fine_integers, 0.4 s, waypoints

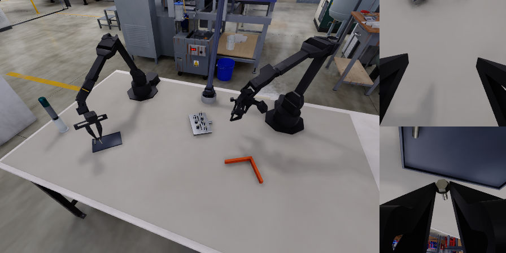R 556 -423 56, 33 39 -86, -86 50 -10, 13. L 238 192 113, 1 -32 -95, -100 0 -1, 66. Camera 967 231 738, -66 -25 -71, -34 94 -2
55586,-42282,5636,-13322,22560,2403,1341,23808,19236,11336,20538,-20480,3405,6600

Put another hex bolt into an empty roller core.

52279,-37399,7321,-17937,18596,1992,872,23806,19235,11335,20541,-20476,3402,6600
